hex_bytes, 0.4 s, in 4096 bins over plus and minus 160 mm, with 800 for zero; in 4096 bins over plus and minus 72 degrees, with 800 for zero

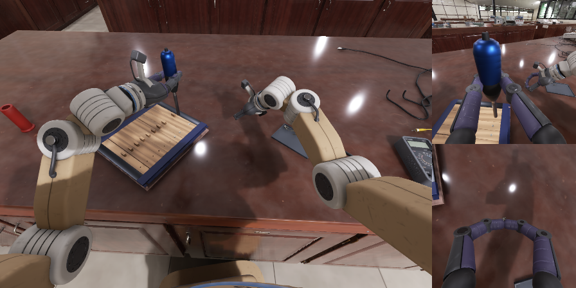R 101 489 566, -27 77 57, 79 -16 59, 0, tips 0 -7 129, 0 6 130. L -98 280 470, 50 18 85, 86 -6 -50, 13, tips 0 -9 150, 0 -39 157. Base. Head -8 50. Camera 545, 0 77 64, 100 0 0

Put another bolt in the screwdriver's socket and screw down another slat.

9A94CC88A89B9147A3FEC80080080080080080079D7857C386D7FB782FFF800800800800800800800800800800800
